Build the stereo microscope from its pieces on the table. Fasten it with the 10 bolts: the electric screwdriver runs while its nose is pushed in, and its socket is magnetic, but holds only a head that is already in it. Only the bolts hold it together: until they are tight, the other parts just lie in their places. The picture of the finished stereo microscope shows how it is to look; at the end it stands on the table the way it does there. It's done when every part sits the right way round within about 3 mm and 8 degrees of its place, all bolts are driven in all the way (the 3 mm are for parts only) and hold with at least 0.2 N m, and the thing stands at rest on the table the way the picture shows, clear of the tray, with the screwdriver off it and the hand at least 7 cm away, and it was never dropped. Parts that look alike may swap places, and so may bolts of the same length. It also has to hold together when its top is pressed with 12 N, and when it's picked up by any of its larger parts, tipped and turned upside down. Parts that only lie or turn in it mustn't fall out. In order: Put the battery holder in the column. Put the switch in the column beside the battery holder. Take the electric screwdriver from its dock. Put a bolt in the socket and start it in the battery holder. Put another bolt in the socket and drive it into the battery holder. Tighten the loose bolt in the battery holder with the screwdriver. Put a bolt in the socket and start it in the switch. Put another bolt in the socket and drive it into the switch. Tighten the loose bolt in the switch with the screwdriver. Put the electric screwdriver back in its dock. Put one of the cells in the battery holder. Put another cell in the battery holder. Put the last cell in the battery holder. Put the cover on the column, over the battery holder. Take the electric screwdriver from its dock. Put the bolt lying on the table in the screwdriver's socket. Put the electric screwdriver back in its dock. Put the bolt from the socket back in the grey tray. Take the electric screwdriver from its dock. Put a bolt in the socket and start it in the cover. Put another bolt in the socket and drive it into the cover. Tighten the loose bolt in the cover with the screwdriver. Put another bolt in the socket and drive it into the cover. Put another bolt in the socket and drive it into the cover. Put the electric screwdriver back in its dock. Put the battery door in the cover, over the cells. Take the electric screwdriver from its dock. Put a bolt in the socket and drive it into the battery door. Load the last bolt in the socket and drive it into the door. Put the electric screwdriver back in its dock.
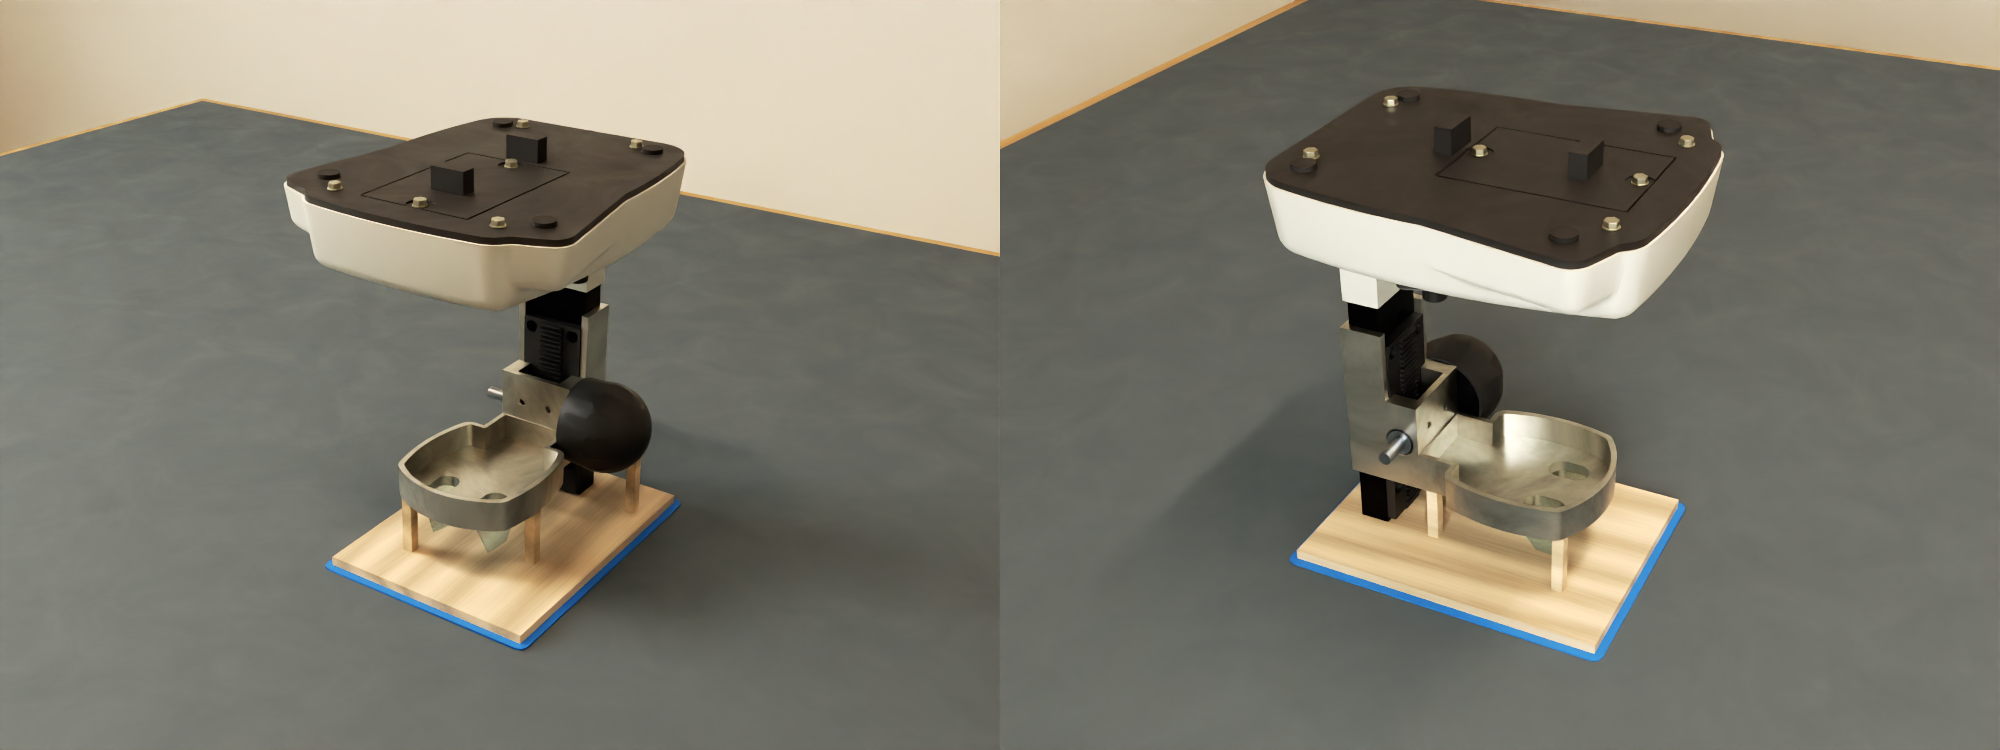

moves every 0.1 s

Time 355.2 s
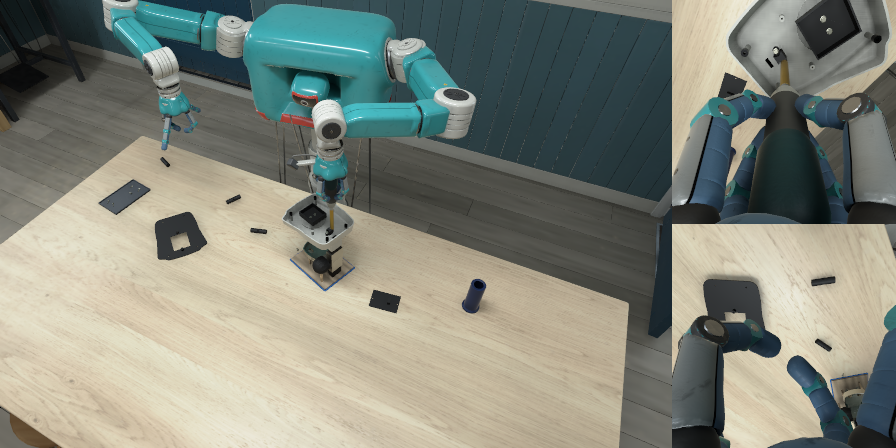C547 R384693525500600500595500470012t500488611i596500609m500513612r405500609e343631584 L494689453501600501421500561022t500520622i517500622m500484623r482500623e563643470

Lt502477487i469502479m508533475r528502482
Lt502477487i469502479m508533475r528502482
L500497501t502477487i469502479m508533475r528502482
L500496500t502477487i469502479m508533475r528502482
L500495500t502477486i469502479m508533475r528502482
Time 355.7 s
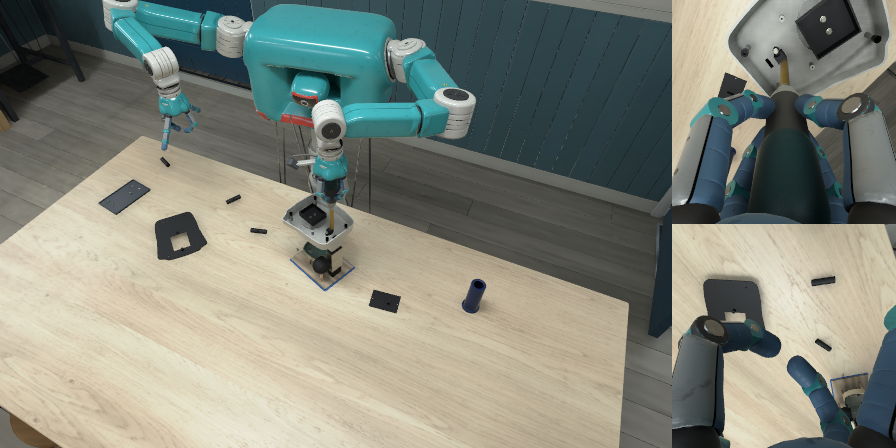C547 R384693525500600500595500470012t500488611i596500609m500513612r405500609e343631584 L494689453501600501421500561022t500520622i517500622m500484623r482500623e563643470

L501495501t502477486i469502479m508533475r528502482
Lt502477486i469502479m508533475r528502482
Lt502477486i469502479m508533475r528502482
Lt502477486i469502479m508533475r528502482
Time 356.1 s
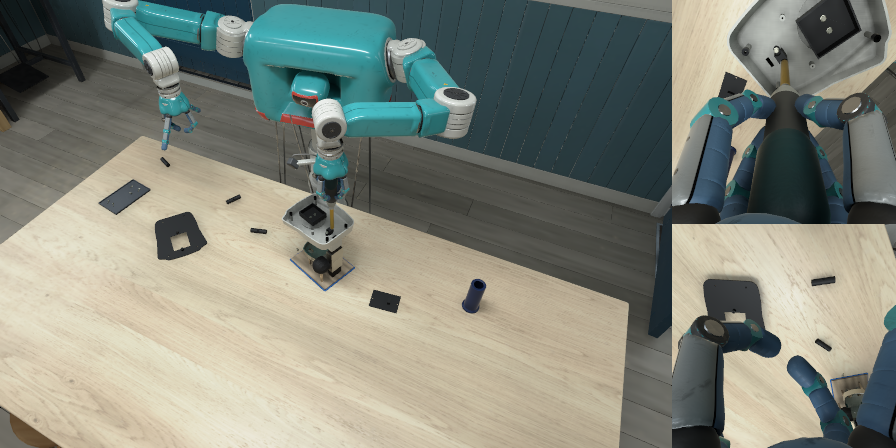C547 R384693525500600500595500470012t500488611i596500609m500513612r405500609e343631584 L494688453501600501421500561022t500520622i517500622m500484623r482500623e563643470

Lt502477486i469502479m508533475r528502482
Lt502477487i469502479m508533475r528502482
L500498501t502477487i469502479m508533475r528502482
L500499501t502477486i469502479m508533475r528502482
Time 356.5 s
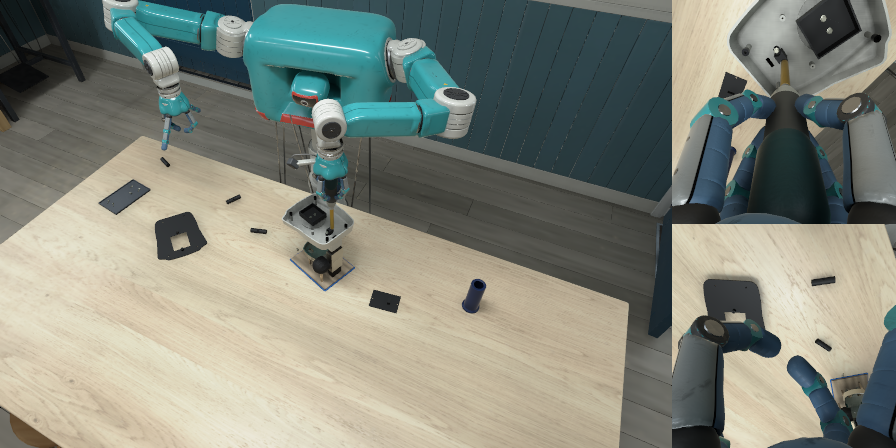C547 R384693525500600500595500470012t500488611i596500609m500513612r405500609e343631584 L494688453501600501421500561022t500520622i517500622m500484623r482500623e563643470

L500500502t502477486i469502479m508533475r528502482
L500500502t502477486i469502479m508533475r528502482
L501500501t502477487i469502480m508533475r528502482
L501498501t502477487i469502480m508533475r528502482
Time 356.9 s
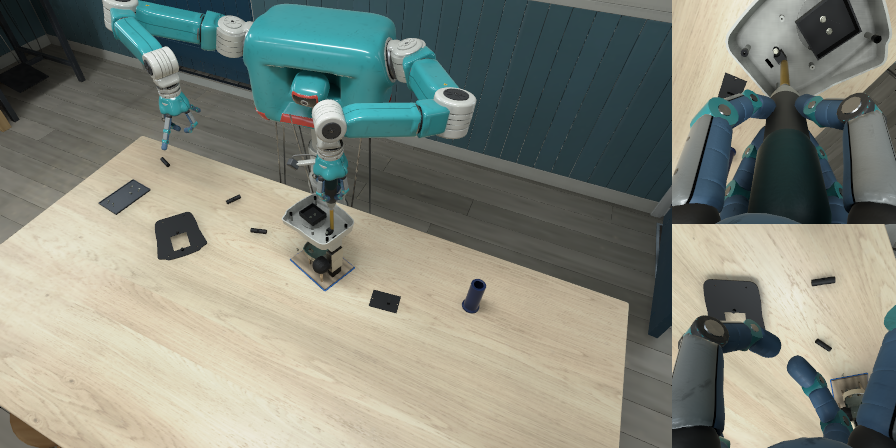C547 R384693526500600500595500470012t500488611i596500609m500513612r405500609e343631584 L494689453501600501421500561022t500520622i517500622m500484623r482500623e564643470

Lt502477487i469502480m508533475r528502482
Lt502477487i469502479m508533475r528502482
Lt502477487i469502480m508533475r528502482
Lt502477487i469502480m508533475r528502482
Lt502477486i469502479m508533475r528502482
Lt502477486i469502479m508533475r528502482
Lt502477487i469502480m508533475r528502482
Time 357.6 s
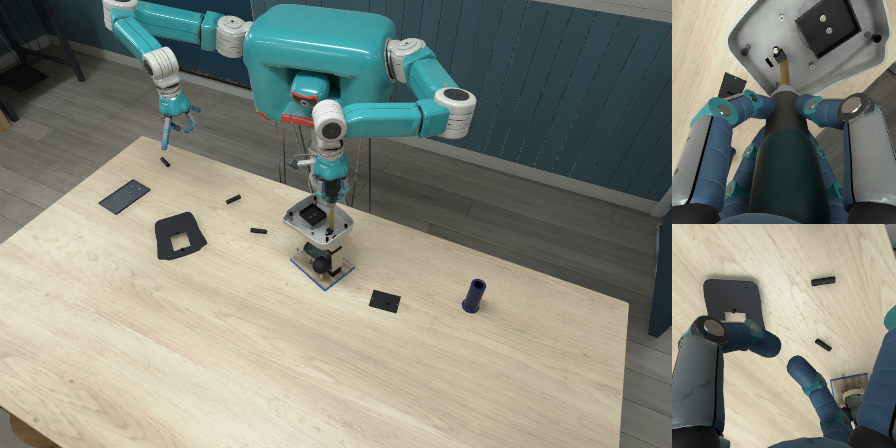C547 R384693525500600500595500470012t500488611i596500609m500513612r405500609e343631584 L494689453501600501421500561022t500520622i517500622m500484623r482500623e564643470

Lt502477487i469502480m508533475r528502482
L501497501t502477487i469502480m508533475r528502482
L501496501t502477487i469502479m508533475r528502482
L501495501t502477486i469502479m508533475r528502482
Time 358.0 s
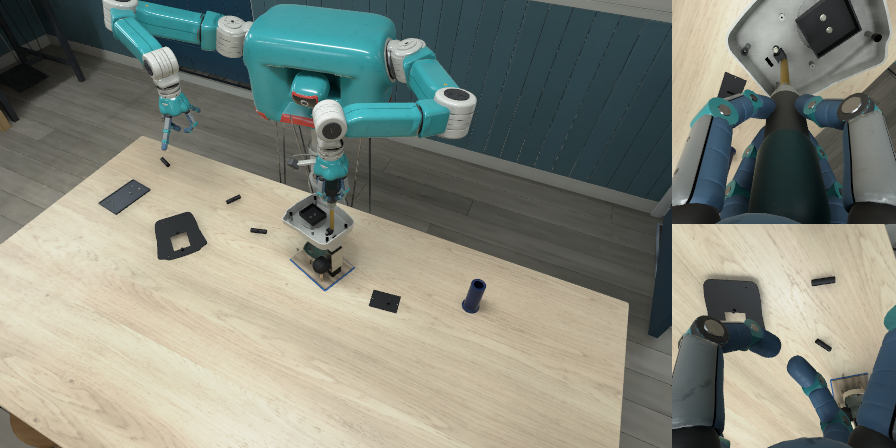C547 R384693525500600500595500470012t500488611i596500609m500513612r405500609e343631584 L494689453501600501421500561022t500520622i517500623m500484623r482500623e564643470

Lt502477486i469502479m508533475r528502482
Lt502477486i469502479m508533475r528502482
Lt502477487i469502479m508533475r528502482
Lt502477487i469502479m508533475r528502482
Lt502477487i469502479m508533475r528502482
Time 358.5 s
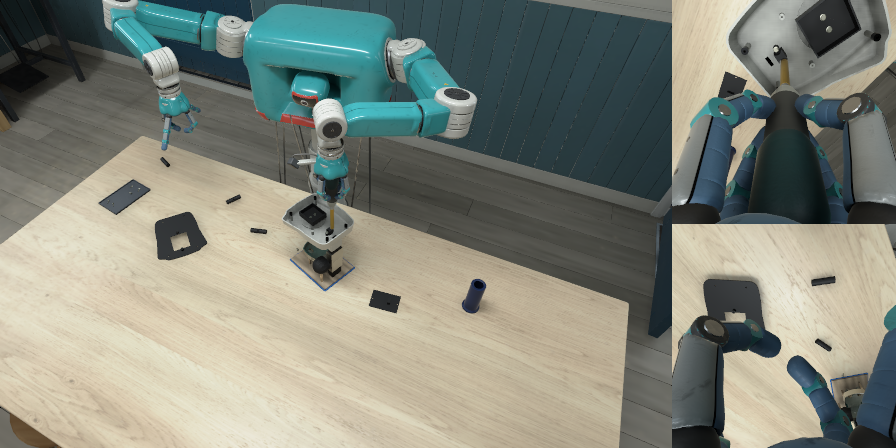C547 R384693525500600500595500470012t500488611i596500609m500513612r405500609e343631584 L494688453501600501421500561022t500520622i517500623m500484623r482500623e564643470

Lt502477487i469502479m508533475r528502482
Lt502477486i469502479m508533475r528502482
L500498501t502477486i469502479m508533475r528502482
L500499500t502477486i469502479m508533475r528502482
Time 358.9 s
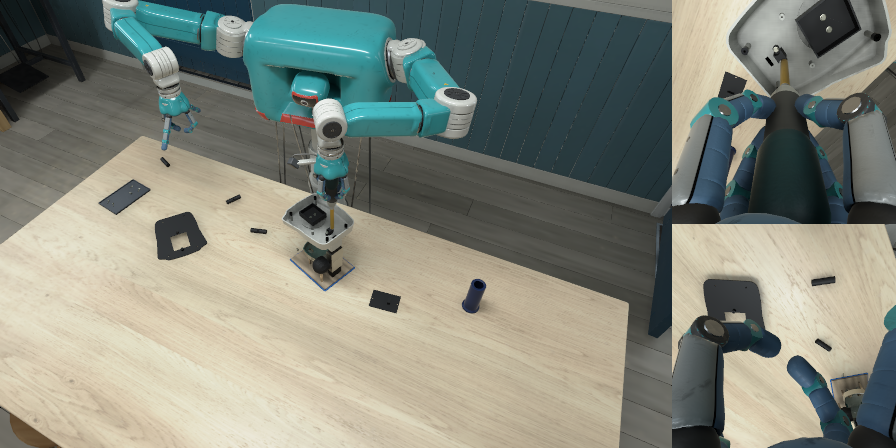C547 R384693525500600500595500470012t500488611i596500609m500513612r405500609e343631584 L494688453501600501421500561022t500520622i517500623m500484623r482500623e564643470

L500500500t502477487i469502479m508533475r528502482
Lt502477487i469502479m508533475r528502482
L501499502t502477487i469502479m508533475r528502482
L500498501t502477487i469502479m508533475r528502482
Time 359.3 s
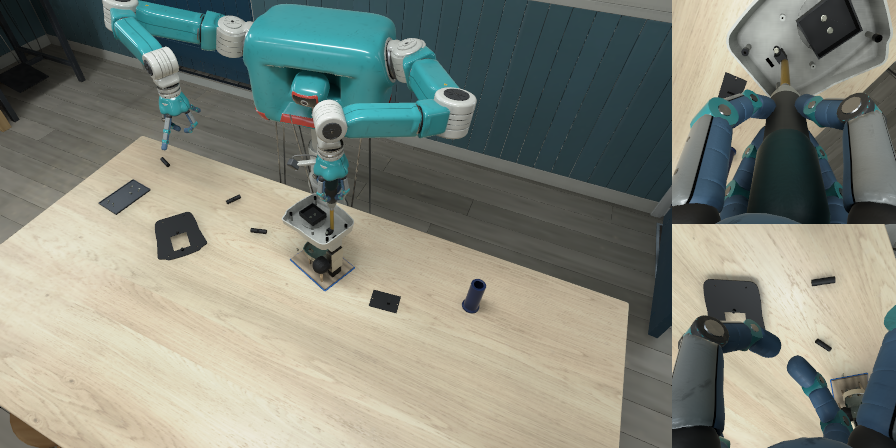C547 R384693525500600500595500470012t500488611i596500609m500513612r405500609e343631584 L494689453501600501421500561022t500520622i517500623m500484623r482500623e564643470

Lt502477487i469502480m508533475r528502482
Lt502477487i469502479m508533475r528502482
L501498501t502477487i469502479m508533475r528502482
Lt502477487i469502479m508533475r528502482
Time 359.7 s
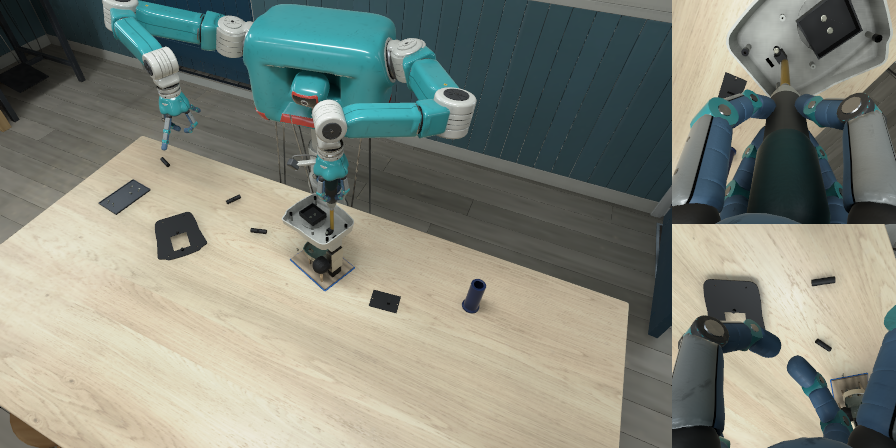C547 R384693525500600500595500470012t500488611i596500609m500513612r405500609e343631584 L494689453501600501421500561022t500520622i517500623m500484623r482500623e564643470

Lt502477487i469502479m508533475r528502482
Lt502477487i469502479m508533475r528502482
Lt502477487i469502479m508533475r528502482
Lt502477487i469502479m508533475r528502482
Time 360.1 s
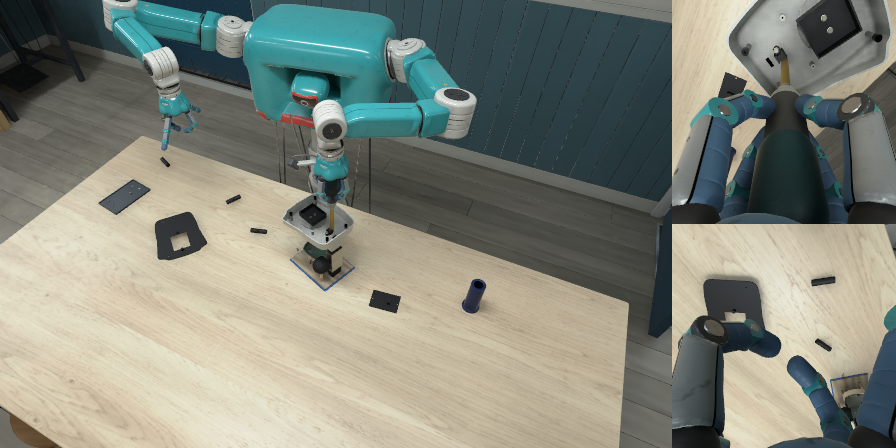C547 R384693525500600500595500470012t500488611i596500609m500513612r405500609e343631584 L494689453501600501421500561022t500520622i517500623m500484623r482500623e564643470

L500497501t502477487i469502479m508533475r528502482
L500496500t502477487i469502479m508533475r528502482
L501496501t502477487i469502479m508533475r528502482
Lt502477487i469502479m508533475r528502482
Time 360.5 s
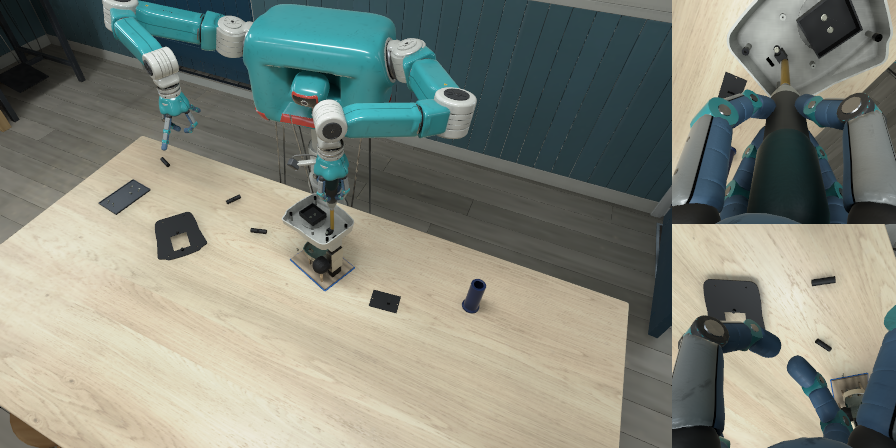C547 R384693525500600500595500470012t500488611i596500609m500513612r405500609e343631584 L494689453501600501421500561022t500520622i517500623m500484623r482500623e564643470

Lt502477487i469502479m508533475r528502482
Lt502477486i469502479m508533475r528502482
L500497501t502477487i469502479m508533475r528502482
Lt502477487i469502479m508533475r528502482
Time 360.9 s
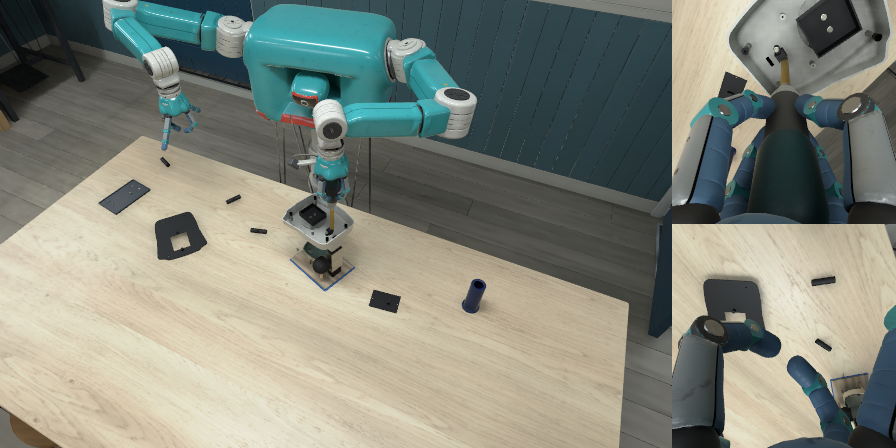C547 R384693525500600500595500470012t500488611i596500609m500513612r405500609e343631584 L494688453501600501421500561022t500520622i517500623m500484623r482500623e564643470

Lt502477487i469502479m508533475r528502482
L500498501t502477487i469502479m508533475r528502482
L500499501t502477487i469502479m508533475r528502482
L500500502t502477487i469502479m508533475r528502482
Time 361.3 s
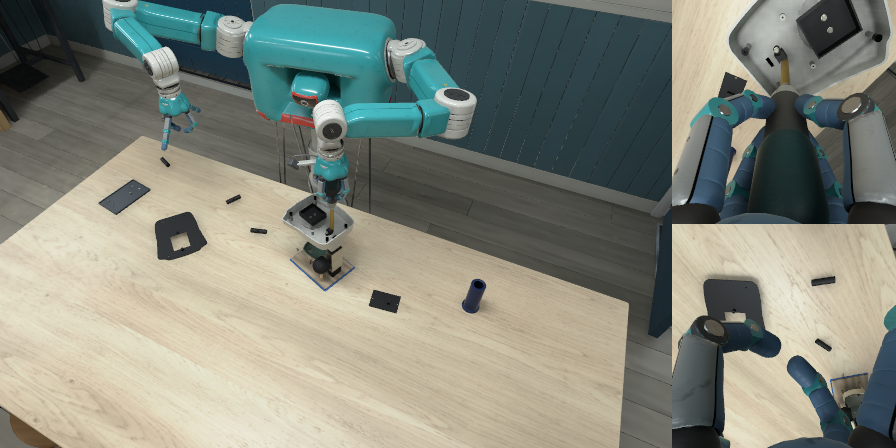C547 R384693525500600500595500470012t500488611i596500609m500513612r405500609e343631584 L494689453501600501421500561022t500520622i517500623m500484623r482500623e564643470

L500500502t502477487i469502479m508533475r528502482
L500498501t502477487i469502479m508533475r528502482
Lt502477487i469502480m508532475r528502482
Lt502477486i469502479m508533475r528502482
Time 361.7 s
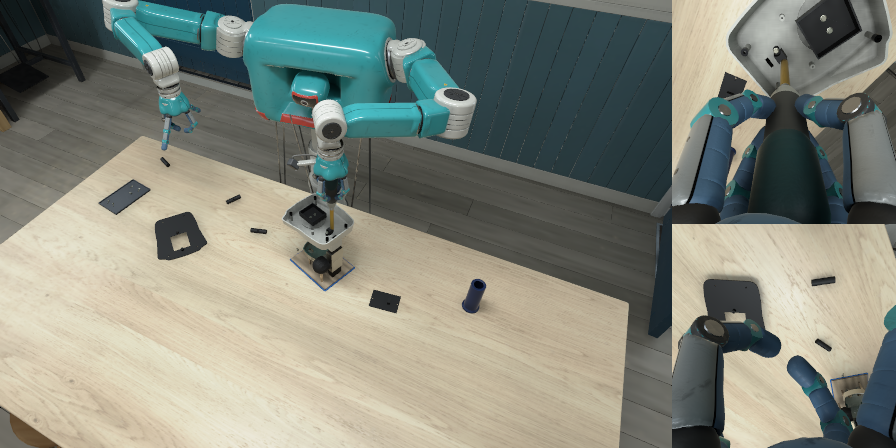C547 R384693525500600500595500470012t500488611i596500609m500513612r405500609e343631584 L494689453501600501421500561022t500520622i517500623m500484623r482500623e564644470

Lt502477487i469502479m508533475r528502482
Lt502477487i469502479m508533475r528502482
Lt502477487i469502479m508533475r528502482
Lt502477487i469502479m508532475r528502482
Lt502477487i469502479m508532475r528502482
Lt502477487i469502479m508533475r528502482
L501497501t502477487i469502479m508532475r528502482
L500496501t502477487i469502479m508532475r528502482
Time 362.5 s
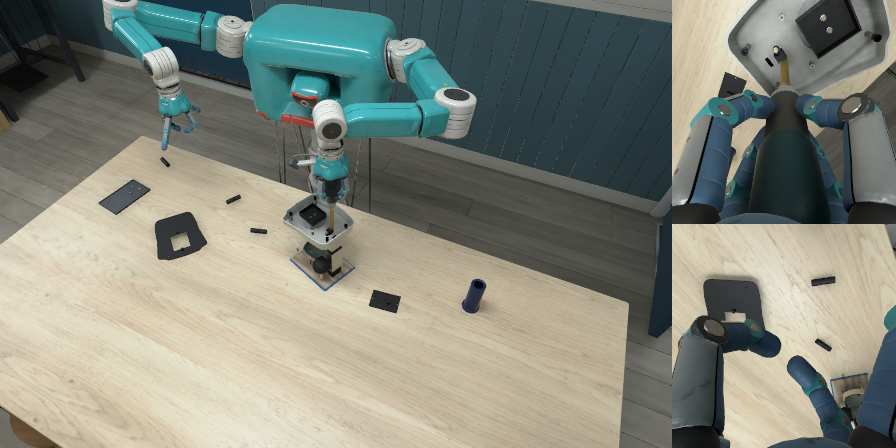C547 R384693525500600500595500470012t500488611i596500609m500513612r405500609e343631584 L494689453501600501421500561022t500520622i517500623m500484623r482500623e564643470

L500495501t502477486i469502479m508532475r528502482
Lt502477486i469502479m508532475r528502482
Lt502477486i469502479m508532475r528502482
Lt502477486i469502479m508532475r528502482
Lt502477486i469502479m508532475r528502482
Lt502477486i469502479m508532475r528502482
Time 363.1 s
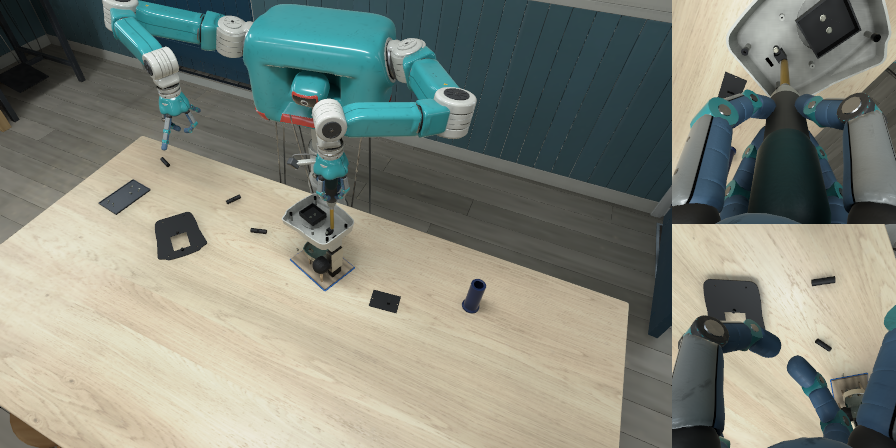C547 R384693525500600500595500470012t500488611i596500609m500513612r405500609e343631584 L494688453501600501421500561022t500520622i517500623m500484623r482500623e564643470

Lt502477486i469502479m508532475r528502482
Lt502477486i469502479m508532475r528502482
Lt502477486i469502479m508532475r528502482
L500499501t502477486i469502479m508532475r528502482
L500500501t502477486i469502479m508532475r528502482
Lt502477486i469502479m508532475r528502482
L501499501t502477487i469502479m508532475r528502482
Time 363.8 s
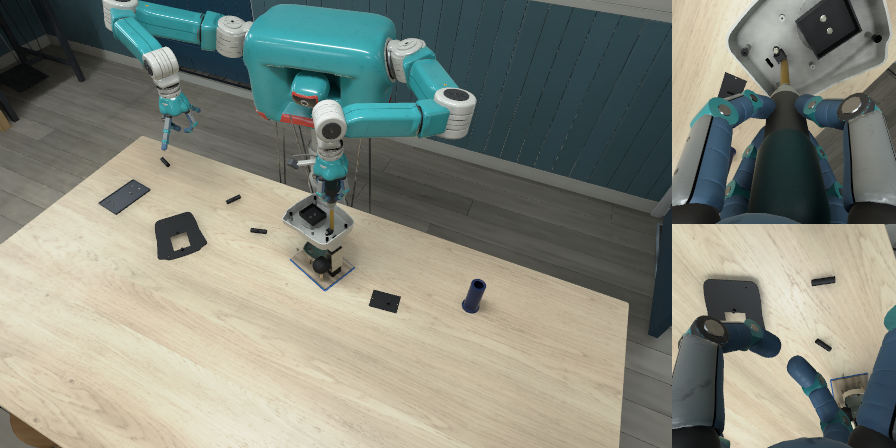C547 R384693525500600500595500470012t500488611i596500609m500513612r405500609e343631584 L494689453501600501421500561022t500520622i517500623m500484623r482500623e564644470

Lt502477487i469502479m508532475r528502482
L500498501t502477486i469502479m508532475r528502482
Lt502477486i469502479m508532475r528502482
Lt502477486i469502479m508532475r528502482
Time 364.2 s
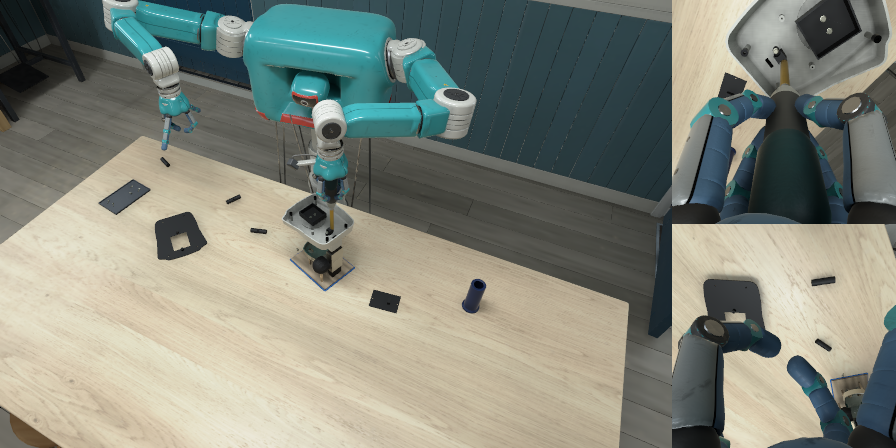C547 R384693525500600500595500470012t500488611i596500609m500513612r405500609e343631584 L494689453501600501421500561022t500520622i517500623m500484623r482500623e564644470

Lt502477487i469502479m508532475r528502482
Lt502477487i469502479m508532475r528502482
Lt502477486i469502479m508532475r528502482
Lt502477486i469502479m508532475r528502482
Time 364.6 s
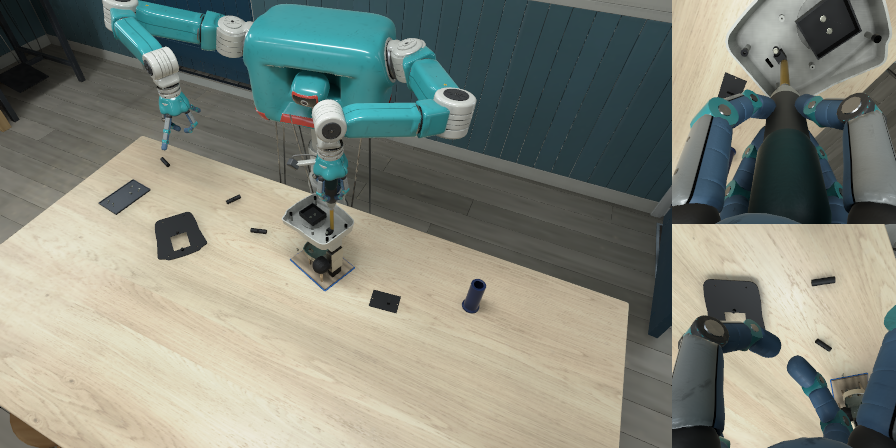C547 R384693525500600500595500470012t500488611i596500609m500513612r405500609e343631584 L494689453501600501421500561022t500520622i517500623m500484623r482500623e564644470

Lt502477486i469502479m508532475r528502482
Lt502477487i469502479m508532475r528502482
L501497501t502477487i469502479m508532475r528502482
L501496501t502477487i469502479m508532475r528502482
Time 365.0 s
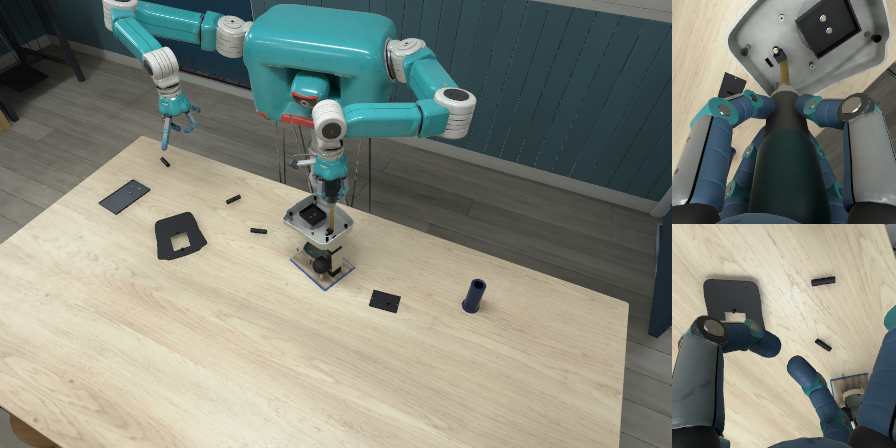C547 R384693525500600500595500470012t500488611i596500609m500513612r405500609e343631584 L494689453501600501421500561022t500520622i517500623m500484623r482500623e564644470

Lt502477486i469502479m508532475r528502482
Lt502477486i469502479m508532475r528502482
L500496501t502477486i469502479m508532475r528502482
Lt502477487i469502479m508532475r528502482
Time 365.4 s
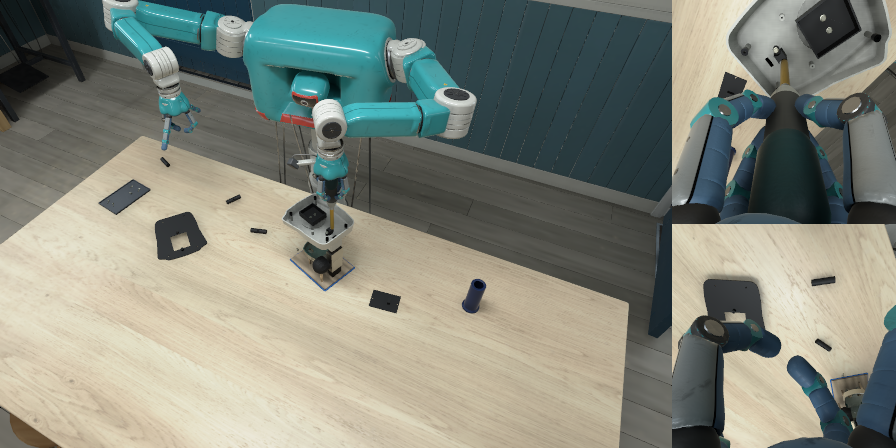C547 R384693525500600500595500470012t500488611i596500609m500513612r405500609e343631584 L494688453501600501421500561022t500520622i517500623m500484623r482500623e564643470

Lt502477487i469502479m508532475r528502482
Lt502477487i469502479m508532475r528502482
Lt502477486i469502479m508532475r528502482
Lt502477486i469502479m508532475r528502482
Lt502477486i469502479m508532475r528502482
L501499501t502477486i469502479m508532475r528502482
Lt502477486i469502479m508532475r528502482
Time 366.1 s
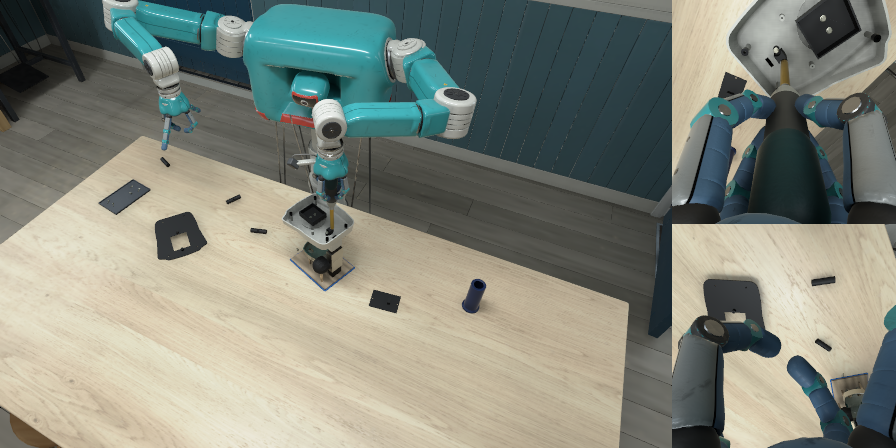C547 R384693525500600500595500470012t500488611i596500609m500513612r405500609e343631584 L494689453501600501421500561022t500520622i517500623m500484623r482500623e564643470

L500500500t502477487i469502479m508532475r528502482
L500500501t502477487i469502479m508532475r528502482
L500498501t502477486i469502479m508532475r528502482
Lt502477486i469502479m508532475r528502482
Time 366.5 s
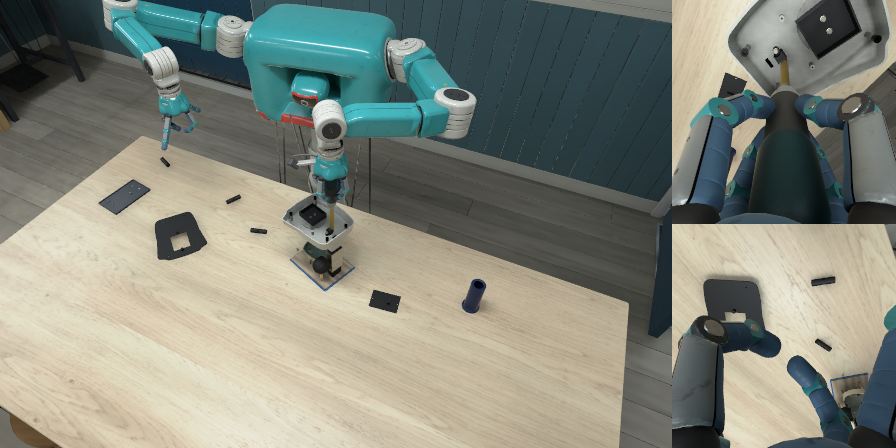C547 R384693526500600500595500470012t500488611i596500609m500513612r405500609e343631584 L494689453501600501421500561022t500520622i517500623m500484623r482500623e564644470

Lt502477486i469502479m508532475r528502482
Lt502477486i469502479m508532475r528502482
Lt502477486i469502479m508532475r528502482
Lt502477486i469502479m508532475r528502482
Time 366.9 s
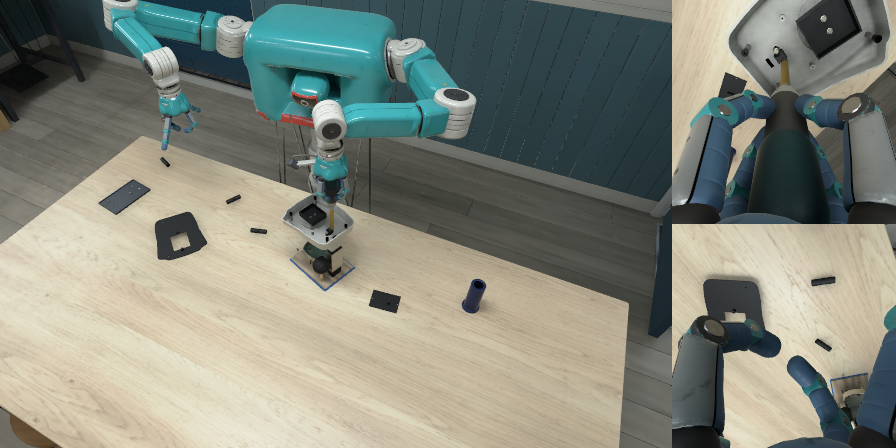C547 R384693525500600500595500470012t500488611i596500609m500513612r405500609e343631584 L494689453501600501421500561022t500520622i517500623m500484623r482500623e564644470

Lt502477486i469502479m508532475r528502482
Lt502477486i469502479m508532475r528502482
Lt502477486i469502479m508532475r528502482
L501497501t502477487i469502479m508532476r528502482
Lt502477487i469502479m508532476r528502482
L500496502t502477487i469502479m508532476r528502482
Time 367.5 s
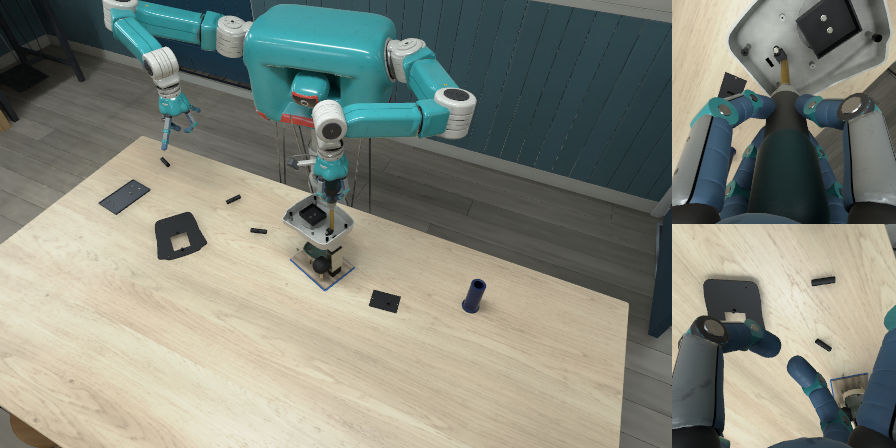C547 R384693525500600500595500470012t500488611i596500609m500513612r405500609e343631584 L494689453501600501421500561022t500520622i517500623m500484623r482500623e564644470

L500495501t502477487i469502479m508532476r528502482
Lt502477487i469502479m508532476r528502482
Lt502477486i469502479m508532475r528502482
Lt502477486i469502479m508532475r528502482
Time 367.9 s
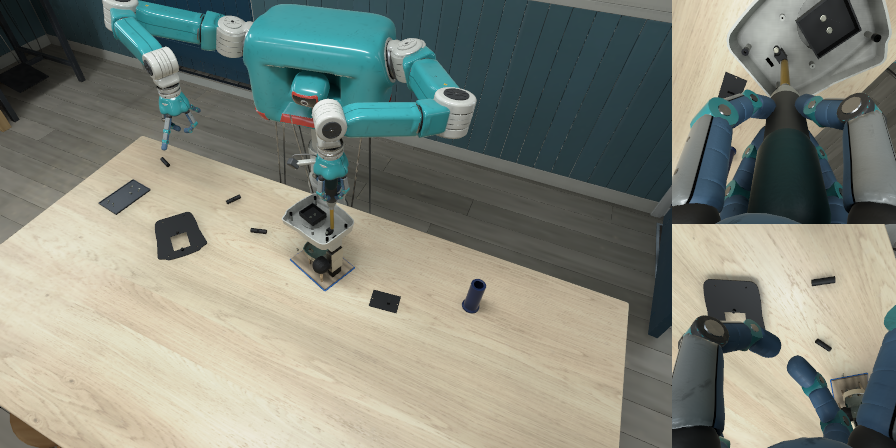C547 R384693525500600500595500470012t500488611i596500609m500513612r405500609e343631584 L494688453501600501421500561022t500520622i517500623m500484623r482500623e564643470

Lt502477487i469502479m508532476r528502482
Lt502477487i469502479m508532476r528502482
Lt502477487i469502479m508532476r528502482
L500498501t502477486i469502478m508532475r528502482
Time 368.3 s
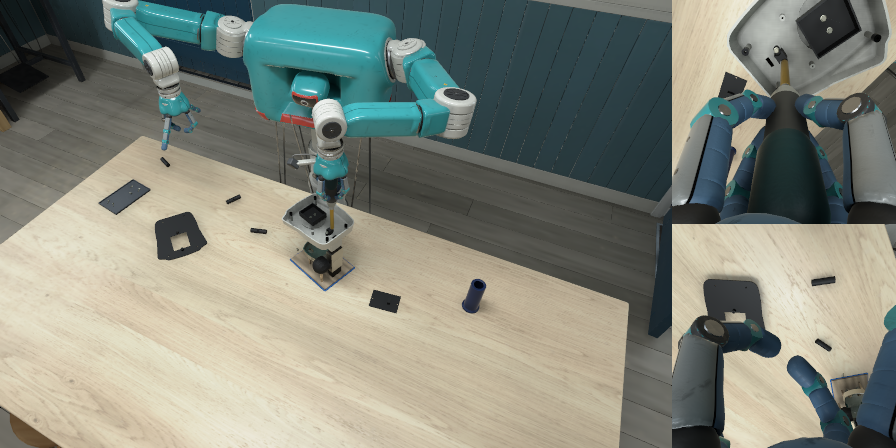C547 R384693525500600500595500470012t500488611i596500609m500513612r405500609e343631584 L494688453501600501421500561022t500520622i517500623m500484623r482500623e564643470

L500499501t502477486i469502478m508532475r528502482
Lt502477487i469502479m508532476r528502482
L501499501t502477486i469502479m508532475r528502482
L501500501t502477486i469502479m508532475r528502482
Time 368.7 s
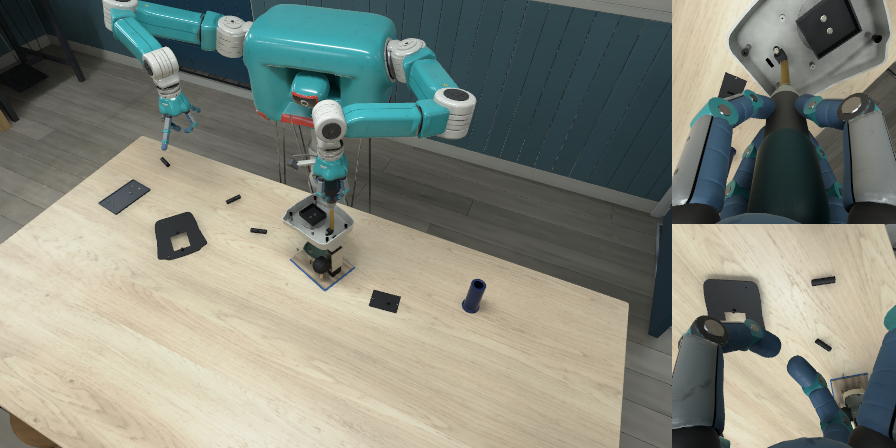C547 R384693525500600500595500470012t500488611i596500609m500513612r405500609e343631584 L494689453501600501421500561022t500520622i517500623m500484623r482500623e564644470

L500498501t502477486i469502479m508532475r528502482
Lt502477486i469502479m508532475r528502482
Lt502477487i469502479m508532476r528502482
Lt502477487i469502479m508532476r528502482
Lt502477487i469502479m508532476r528502482
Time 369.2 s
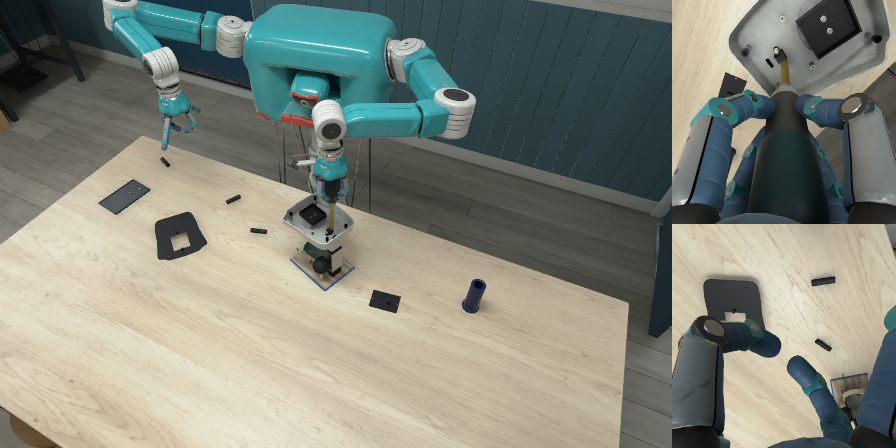C547 R384693525500600500595500470012t500488611i596500609m500513612r405500609e343631584 L494689453501600501421500561022t500520622i517500623m500484623r482500623e563644470

Lt502477487i469502479m508532476r528502482
Lt502477487i469502479m508532476r528502482
Lt502477487i469502479m508532476r528502482
Lt502477487i469502479m508532476r528502482
L501497501t502477487i469502479m508532476r528502482
Lt502477487i469502479m508532476r528502482
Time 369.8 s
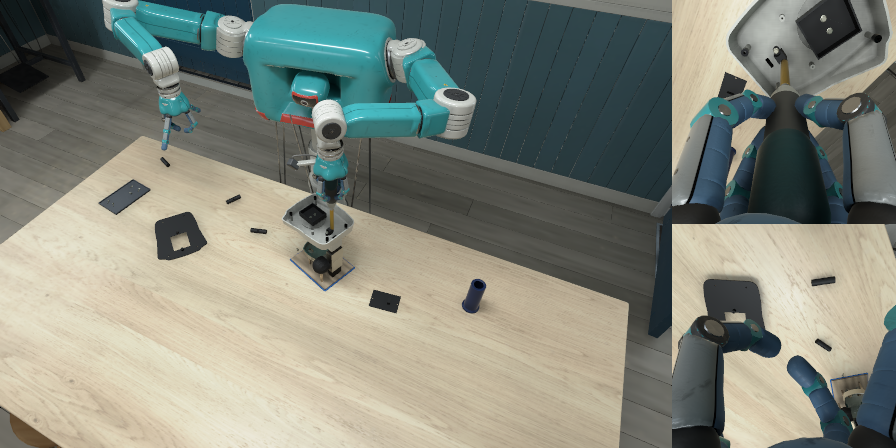C547 R384693525500600500595500470012t500488611i596500609m500513612r405500609e343631584 L494689453501600501421500561022t500520622i517500623m500484623r482500623e564644470

L501496500t502477487i469502479m508532476r528502482
L501496501t502477487i469502479m508532476r528502482
L501496501t502477487i469502479m508532476r528502482
Lt502477487i469502479m508532476r528503482
